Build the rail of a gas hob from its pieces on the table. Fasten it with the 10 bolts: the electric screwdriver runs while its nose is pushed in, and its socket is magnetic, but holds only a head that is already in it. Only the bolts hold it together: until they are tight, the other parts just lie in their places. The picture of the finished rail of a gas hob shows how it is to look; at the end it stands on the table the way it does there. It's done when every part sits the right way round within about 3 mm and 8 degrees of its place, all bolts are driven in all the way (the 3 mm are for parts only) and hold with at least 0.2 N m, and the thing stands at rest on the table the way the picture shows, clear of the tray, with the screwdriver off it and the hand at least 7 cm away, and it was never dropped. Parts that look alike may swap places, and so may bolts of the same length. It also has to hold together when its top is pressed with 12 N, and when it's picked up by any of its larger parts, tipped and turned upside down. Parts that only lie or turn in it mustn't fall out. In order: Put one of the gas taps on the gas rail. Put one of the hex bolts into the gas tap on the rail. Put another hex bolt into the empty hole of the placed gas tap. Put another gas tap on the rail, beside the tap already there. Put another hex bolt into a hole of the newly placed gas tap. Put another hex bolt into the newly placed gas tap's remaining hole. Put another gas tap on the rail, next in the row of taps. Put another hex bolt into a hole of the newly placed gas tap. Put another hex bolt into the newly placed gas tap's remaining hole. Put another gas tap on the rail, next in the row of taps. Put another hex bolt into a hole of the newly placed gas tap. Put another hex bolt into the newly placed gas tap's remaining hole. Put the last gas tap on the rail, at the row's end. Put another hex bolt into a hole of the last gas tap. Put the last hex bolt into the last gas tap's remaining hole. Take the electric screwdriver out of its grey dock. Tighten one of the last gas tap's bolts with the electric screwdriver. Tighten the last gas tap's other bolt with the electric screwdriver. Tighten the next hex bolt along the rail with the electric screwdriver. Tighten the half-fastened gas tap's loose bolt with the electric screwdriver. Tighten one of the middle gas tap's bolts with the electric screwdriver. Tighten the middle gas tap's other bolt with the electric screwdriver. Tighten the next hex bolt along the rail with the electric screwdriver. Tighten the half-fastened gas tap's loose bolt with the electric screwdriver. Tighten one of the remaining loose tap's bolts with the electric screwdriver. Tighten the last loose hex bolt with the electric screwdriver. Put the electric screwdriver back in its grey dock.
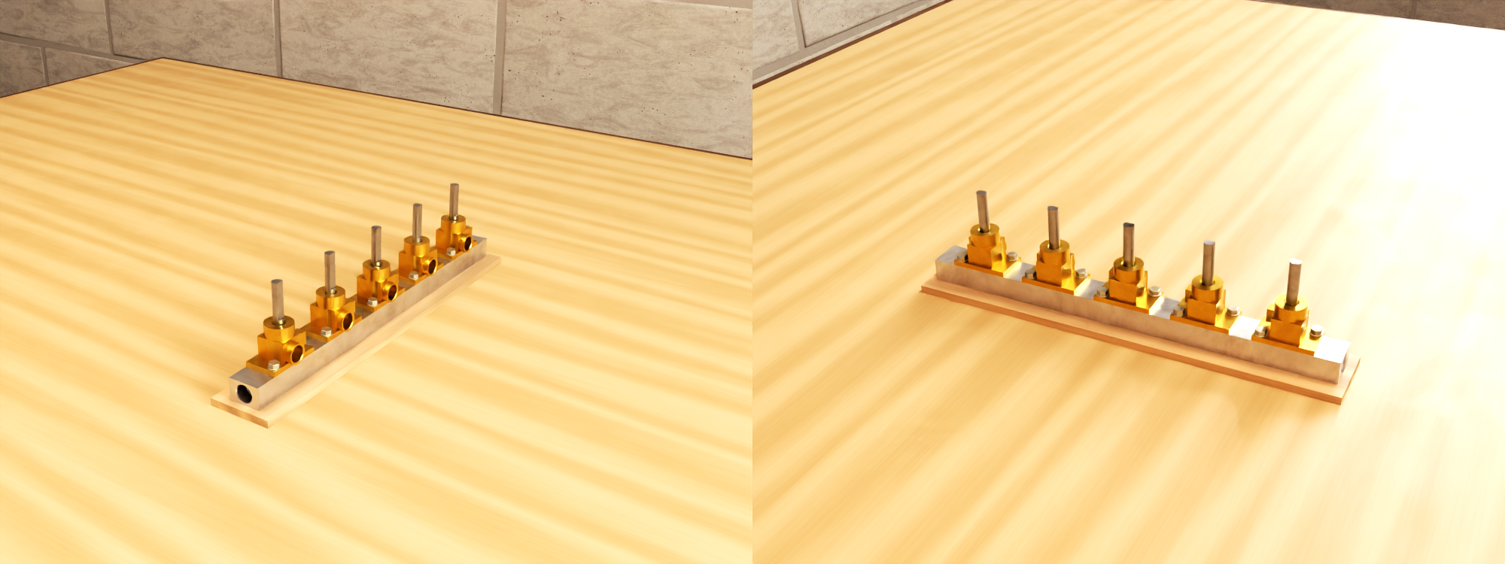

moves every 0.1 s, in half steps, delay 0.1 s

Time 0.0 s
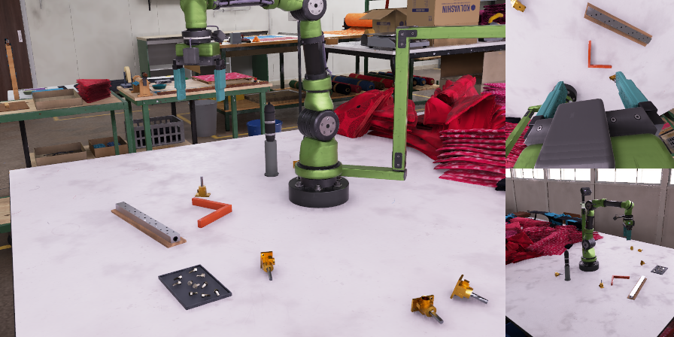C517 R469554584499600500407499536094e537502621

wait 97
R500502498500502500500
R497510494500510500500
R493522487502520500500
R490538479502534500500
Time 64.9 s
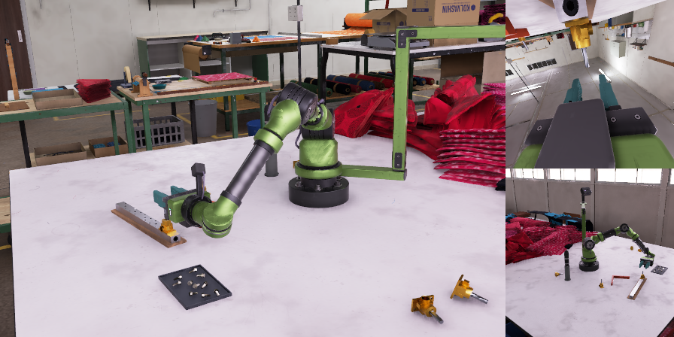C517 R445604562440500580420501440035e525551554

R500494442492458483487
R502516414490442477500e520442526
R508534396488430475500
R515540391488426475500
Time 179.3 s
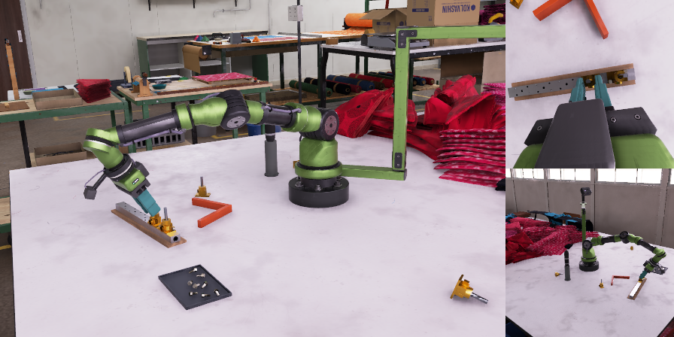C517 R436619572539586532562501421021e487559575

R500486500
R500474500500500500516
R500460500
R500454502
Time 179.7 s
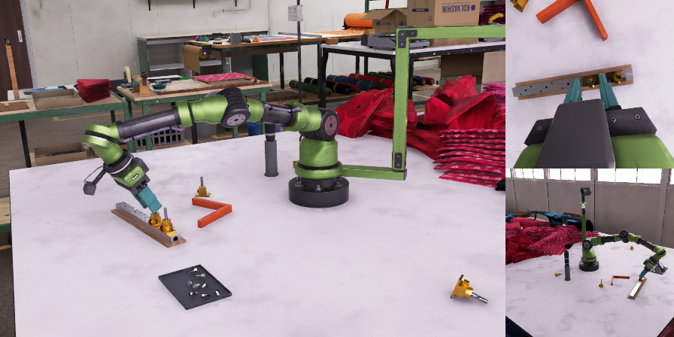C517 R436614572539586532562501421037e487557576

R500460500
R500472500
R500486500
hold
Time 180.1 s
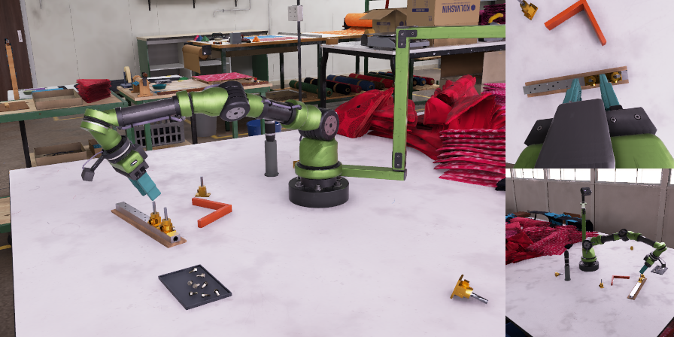C517 R436608572539586532562501421037e487554577

R500500500
hold
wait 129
R500496500
R500484500
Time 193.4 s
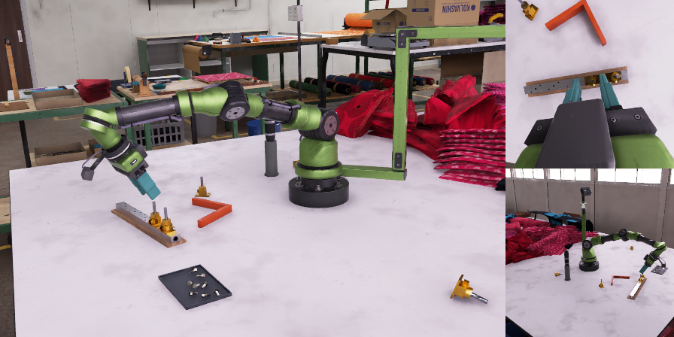C517 R436608572539586532562501421037e487554577

R501476494496498502500
R503476468485492507500
R508484438471482511500
R516500413458474518500
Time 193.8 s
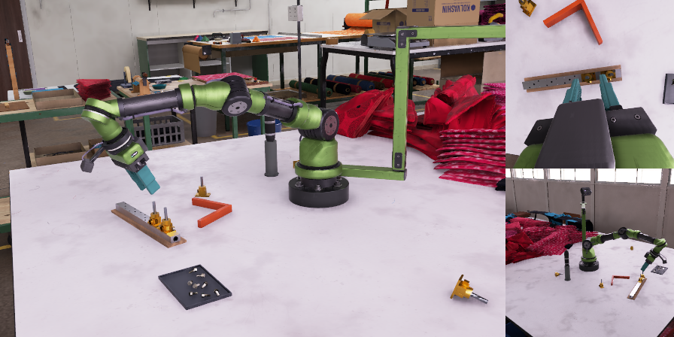C517 R437603565534591525567495426037e491549576

R524512396450468521485
R531518386448466521500
R535518387446466521500
R541518391446468521500
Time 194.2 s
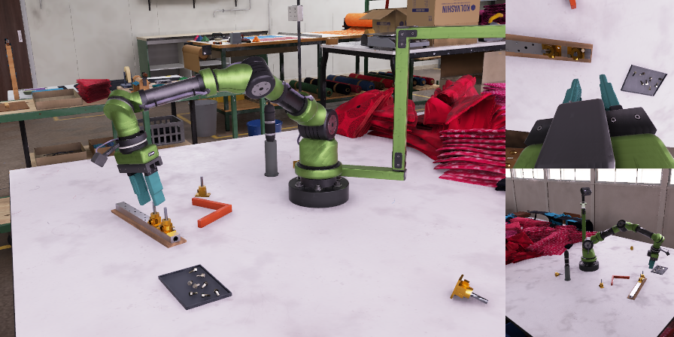C517 R443607543517598494584482449033e505538571

R546520394448468521500
R550522396448468521500
R554524399448468519500
R557526405450470519500
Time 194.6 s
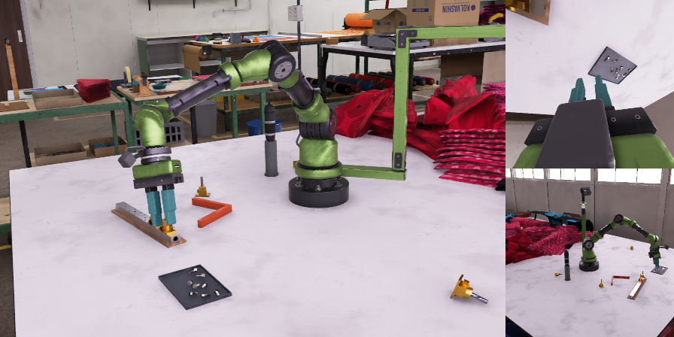C517 R454612520509591460596481478022e515530572

R561528409450472517500
R563528412450472517500
R562526416450474517500
R564524422454476516500
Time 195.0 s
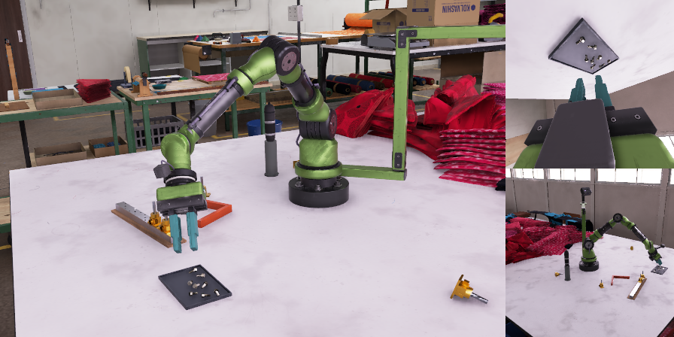C517 R468618501510573432599490504022e515529573

R561524430459480512500
R545524448469486509500
R529528469479492506500
R513526485488496503500
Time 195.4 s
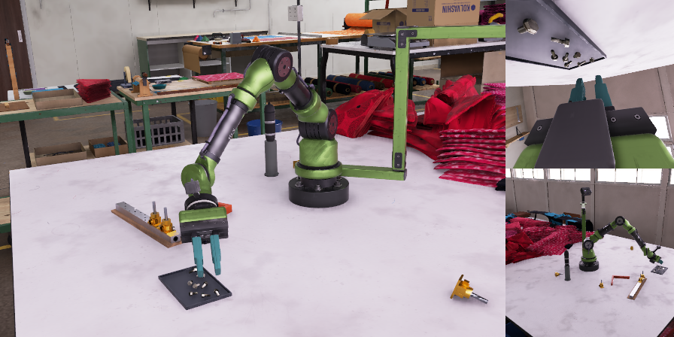C517 R478623490513556419599500516022e511534571

R504524496
R500514500
hold
hold
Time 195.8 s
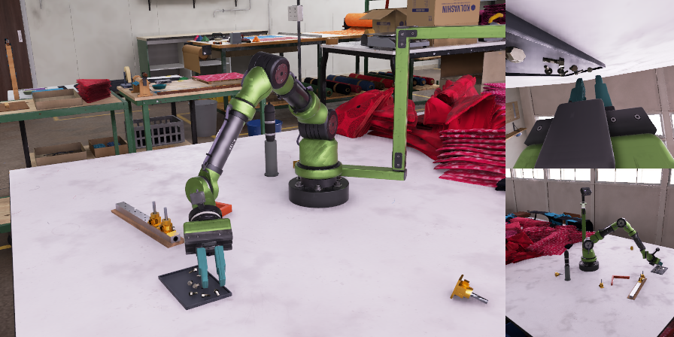C517 R479626489514555417599500517022e510536569

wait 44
R500500500500498500494
hold
hold
hold
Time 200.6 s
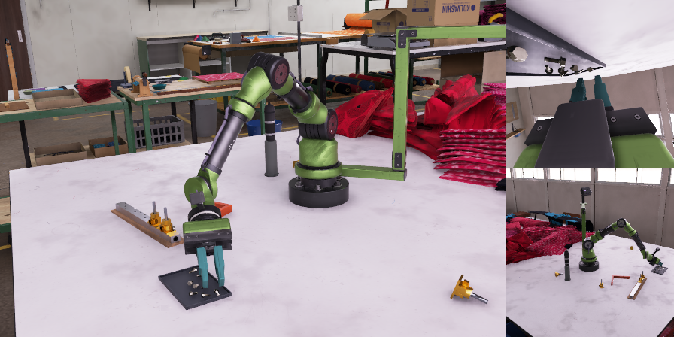C517 R478626489514555418598500518016e509536569

hold
R504506500
R506512501
R506514501
R504510502
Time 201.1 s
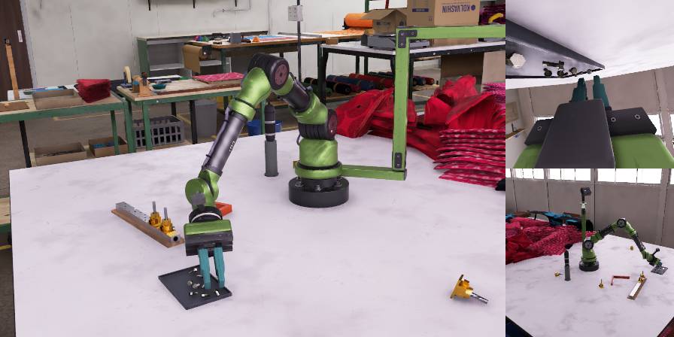C517 R479628489514555417598500517016e509537569

R502508502
R500508500
R500506500
hold
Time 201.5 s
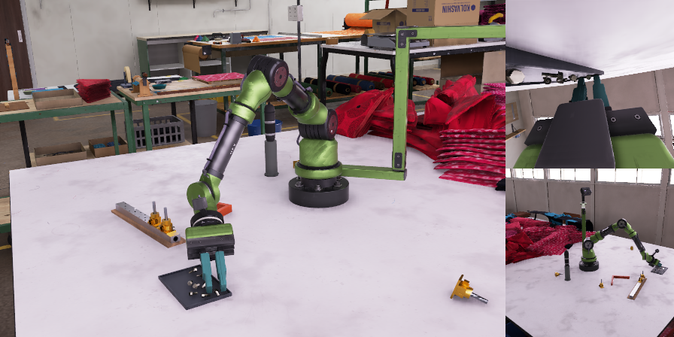C517 R480630489514555418598500517016e509538568

hold
R500500500500500500484
hold
hold
hold
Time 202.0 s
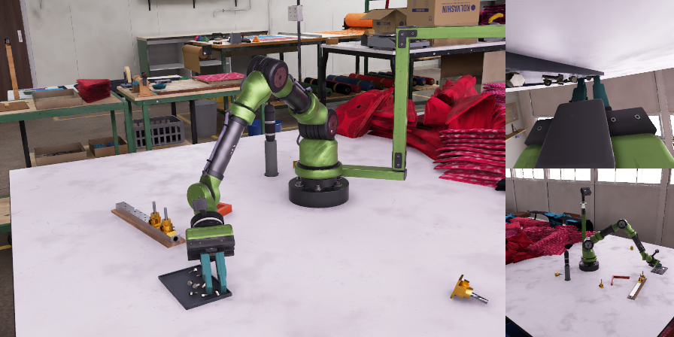C517 R480630490514555417598500517009e509538568

hold
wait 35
R500494500
R500482500
R498464502
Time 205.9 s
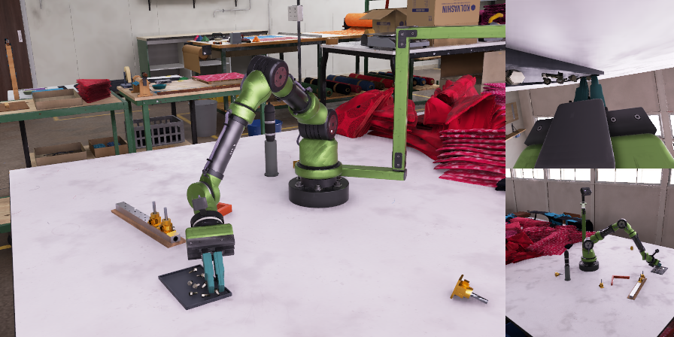C517 R480628490514555417598500517008e509537569

R498446504500498502500
R487434513503490514500
R471430525505478533500
R456438536507466549500
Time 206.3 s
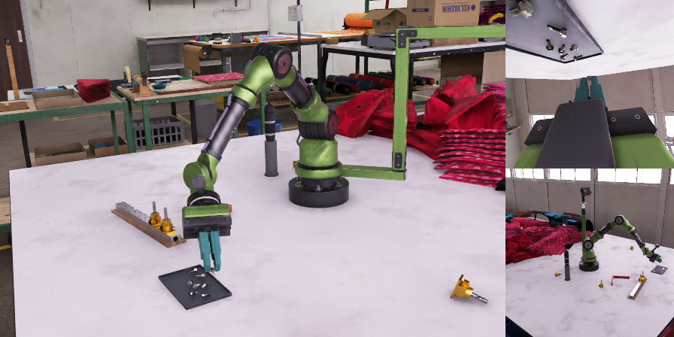C517 R477615492514558419596512525008e512529574

R449456547508458559500
R447470553510452561500
R446474555512448561500
R446478557513444557500
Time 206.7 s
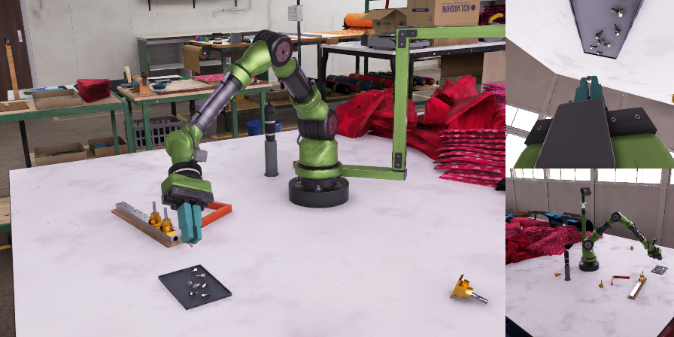C517 R465607503512569429568546556008e512524580

R450478558511440555500
R452480560511438553500
R454480562511438549500
R456484562510434545500
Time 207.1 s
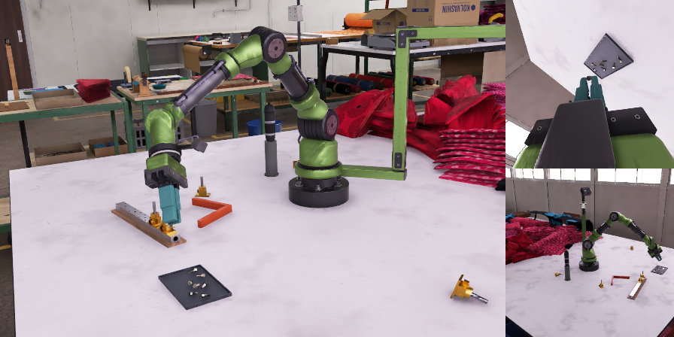C517 R455603516512579440515558580008e508523585

R458488564510432543500
R457492566510430539500
R459492566508428537500
R461496567507424533500
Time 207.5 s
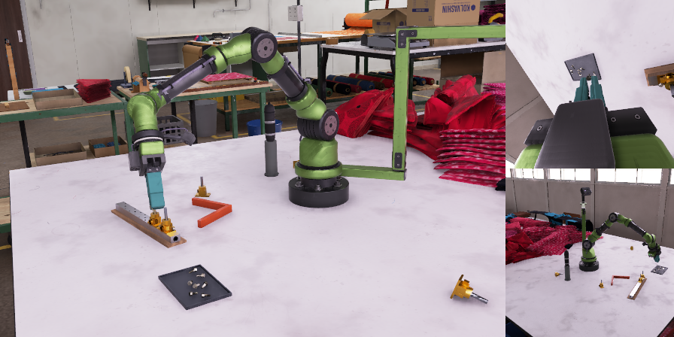C517 R446600530515587453457548577008e502524590

R465502567505424529500
R469504569504422524500
R471506570502420522500
R473508570500420520500
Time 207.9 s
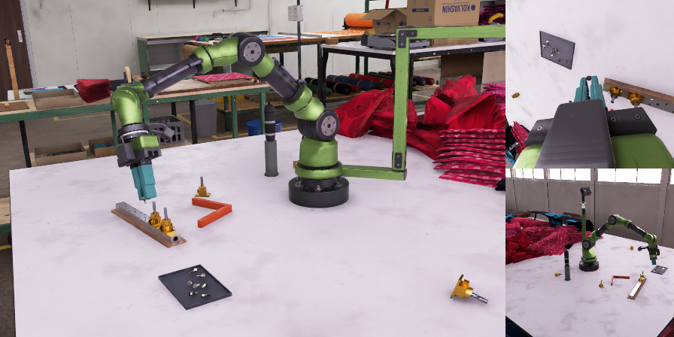C517 R439601545521592467414534539008e495527595

R475512570496420516500e468522517
R477516570495420512500
R479518572493418507500
R483518573491418505500
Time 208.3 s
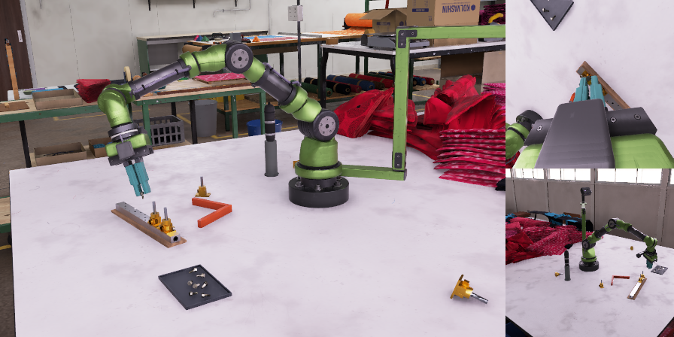C517 R434604560529593479405526483008e488532599

R487520571488420503500
R488528563486426499500
R491540553488440497500
R495552536492458497500
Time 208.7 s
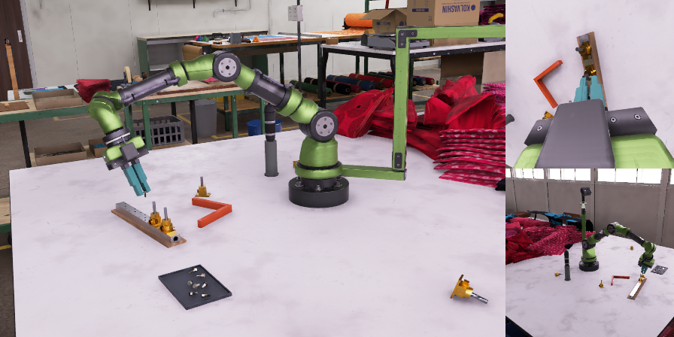C517 R431610574538592489427522435008e480538605

R498560518494478499500
R499554508498492500500
R500540502
R500522500500500502500
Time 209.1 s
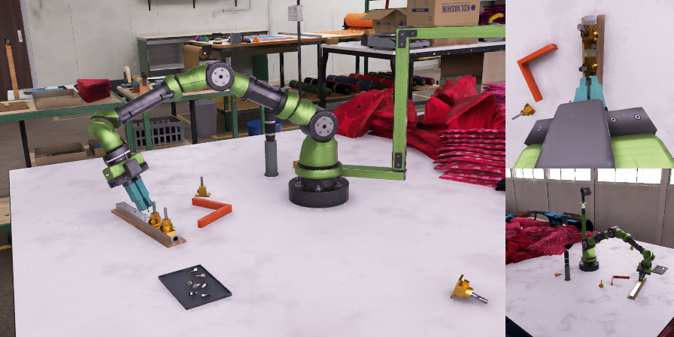C517 R431621577540591491434521428008e477543605

hold
hold
hold
hold
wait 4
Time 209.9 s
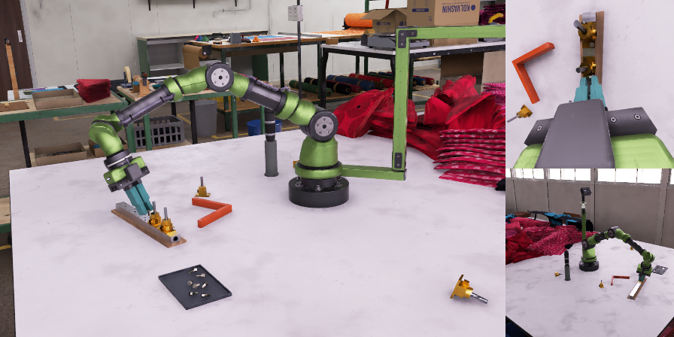C517 R431622577539591490434521428008e478543605

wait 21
R500502500
R500510500
R500518500
R500516500
R500510500
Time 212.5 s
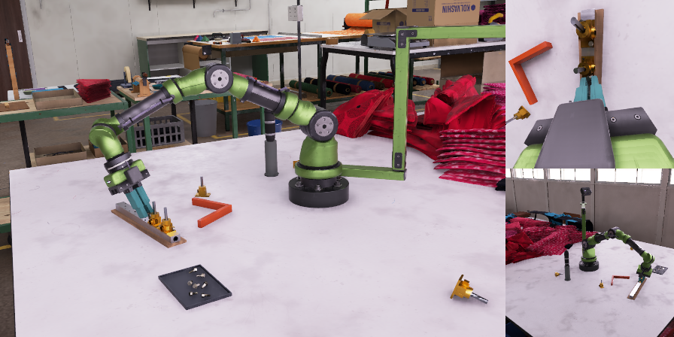C517 R431625577539591490434521428008e477544605

R500506500
R500508500
R498508500
R500506500
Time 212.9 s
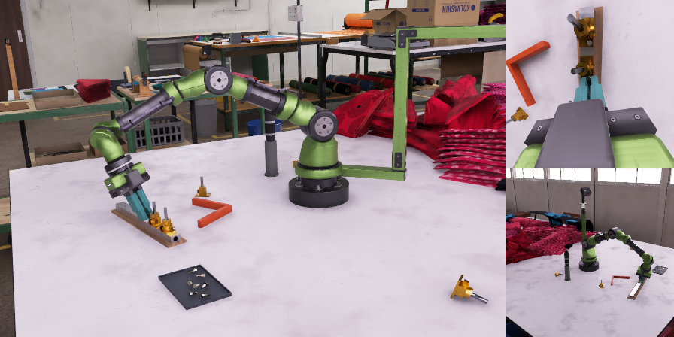C517 R431626577539591490434521428008e477545605

R500504500
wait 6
R500500500500500500514
R500500500500500500504
hold
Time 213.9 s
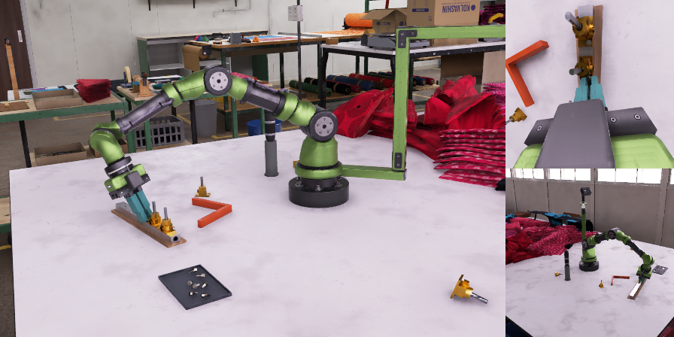C517 R431627577539591490434521428008e476545605

R500494500
R498484498500500500510
R496476498
R494470499
